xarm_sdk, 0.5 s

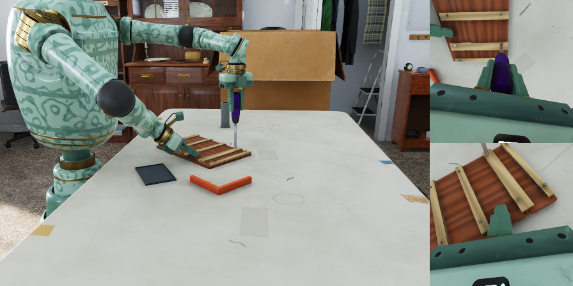R 445 -11 24, 69 40 -60, 51 -86 0, 0. L 577 83 171, 0 -1 -100, 81 58 0, 27. Base. Camera 684 -1241 458, -13 94 -30, 99 13 -1
right.set_servo_cartesian([444.7, -11.1, 24.5, 180.0, -52.9, 30.5])
right.set_gripper_position(0)
left.set_servo_cartesian([577.5, 82.7, 171.1, -179.8, 0.2, 125.6])
left.set_gripper_position(211)
base.move(0.0, 0.0, 0.0)

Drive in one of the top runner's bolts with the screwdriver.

right.set_servo_cartesian([444.5, -12.2, 17.3, 180.1, -51.8, 30.3])
left.set_servo_cartesian([577.9, 82.6, 165.6, -179.7, 0.1, 125.6])
left.set_gripper_position(0)
base.move(0.0, -0.1, 0.0)
